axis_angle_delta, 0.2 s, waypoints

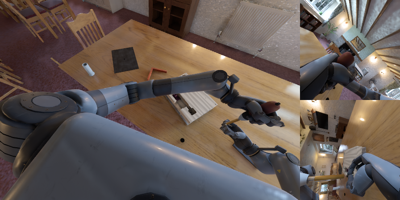R 364 -277 135, 5 96 26, 85 9 -51, 0, tips 17 39 107, 24 50 109, 6 44 67, -13 42 60. L 307 -307 324, -91 -42 1, -43 91 -1, 0, tips 38 -58 105, 24 -37 71, 6 -36 70, -12 -32 65. Base. Head 21 62. Camera 110 22 648, 44 17 -88, 36 -93 0

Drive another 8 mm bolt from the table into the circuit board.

right position: 0.2 0.1 1.0; thumb: 0.1 0.4 -0.2; index: 0.0 -0.2 -0.1; middle: 0.0 0.0 0.0; ring: 0.0 0.0 0.0
left position: 0.0 -0.1 0.0; rotation: 0.60 -0.26 -0.75 0.4; thumb: -0.1 -0.4 -0.2; index: 0.1 -0.8 -1.5; middle: 0.1 -0.8 -1.3; ring: 0.0 -1.1 -1.0
base: 0.0 0.0 0.0
